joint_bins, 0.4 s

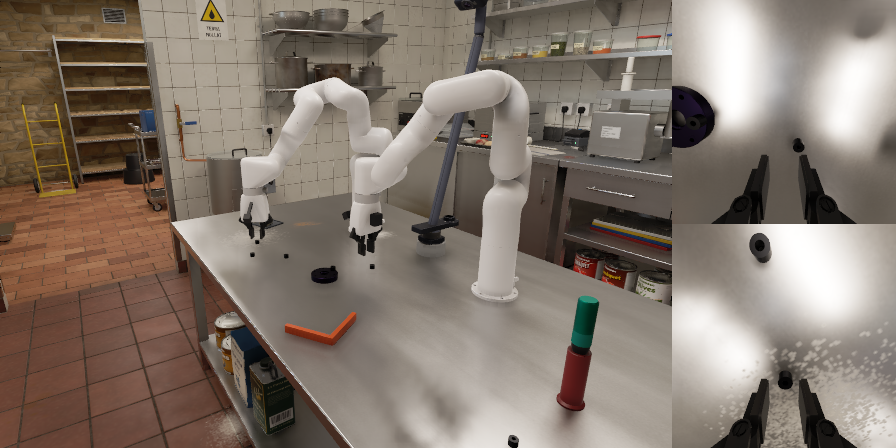R joints 36 19 -48 135 25 35 -84, 481 -430 45, 0 1 -100, 79 -61 -1, 30. L joints 61 1 -4 144 0 36 -25, 274 -4 81, 1 0 -100, -99 -13 -1, 30. Camera 1022 1077 584, -48 -82 -31, -86 51 -2

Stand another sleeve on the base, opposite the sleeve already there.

128 128 128 128 128 128 128 86 130 139 133 138 130 107 134 85
